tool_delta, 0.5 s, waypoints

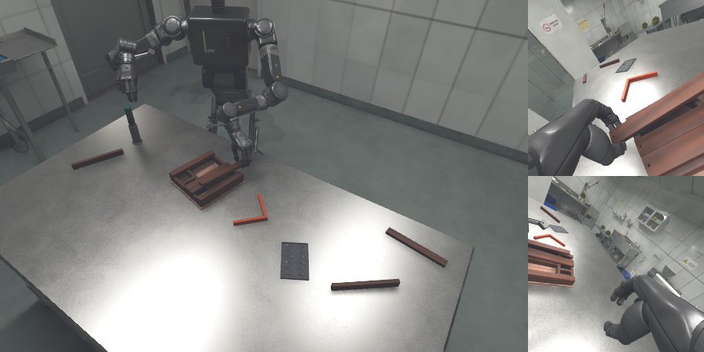R -545 783 1332, 5 95 -31, 12 -31 -94, 36, tips 15 21 124, 24 73 126, 6 73 125, -10 40 66, -21 39 59. L -93 990 1148, 0 97 -24, -69 17 71, 21, tips 15 -28 124, 23 -65 125, 6 -64 125, -10 -43 56, -21 -42 51. Base. Camera 1059, 0 68 73, 100 -1 0

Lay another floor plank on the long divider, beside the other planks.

R500500500500500500501t500500500i500501500m500501500r500501499l500500500 L496501512499501501485t504469488i498514495m499515494r499500500l500500500 B500500500
